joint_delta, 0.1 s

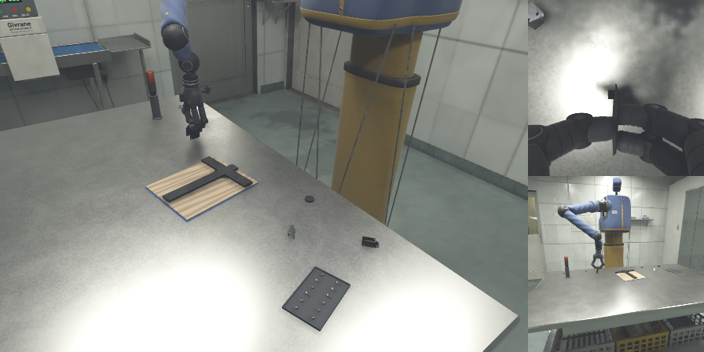R joints 75 50 -119 110 -57 -26 53, 553 -337 60, 0 -7 -100, -7 99 -7, 0, tips 0 -10 157, 15 9 159, -15 9 159. Torso joints 934. Base. Camera 1063 914 669, -48 -70 -54, -83 56 0

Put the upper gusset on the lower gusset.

R488549518495571561419501t500505498i500495498m500495498 B500500500
